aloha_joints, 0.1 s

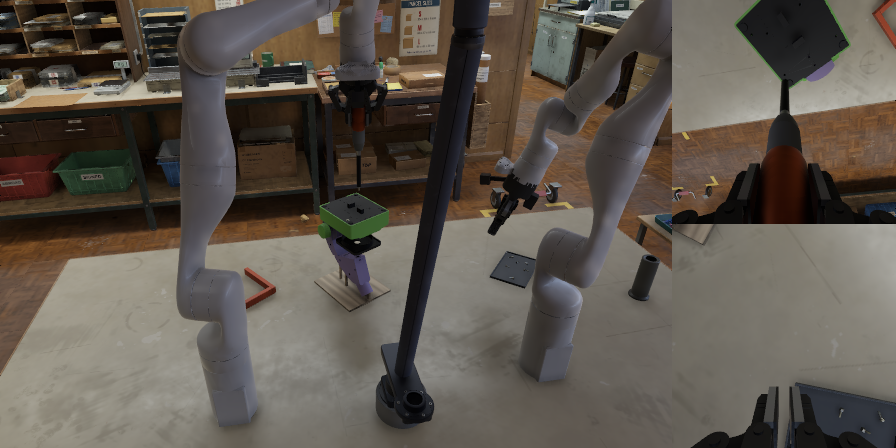R joints -57 24 -44 119 -6 45 75, 390 -352 163, 6 35 -93, 83 -53 -15, 8. L joints 18 23 -49 60 31 92 132, 450 -1 464, 31 -6 -95, 18 98 -1, 34. Camera -644 199 813, 86 -11 -50, -14 -99 -3
[0.322, 0.394, -0.855, 1.042, 0.545, 1.604, 2.299, 0.40, -0.989, 0.425, -0.770, 2.085, -0.105, 0.779, 1.315, 0.09]

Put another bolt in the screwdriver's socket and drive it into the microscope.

[0.321, 0.394, -0.855, 1.039, 0.543, 1.606, 2.301, 0.00, -0.824, 0.452, -0.602, 2.069, 0.044, 0.714, 1.103, 0.10]
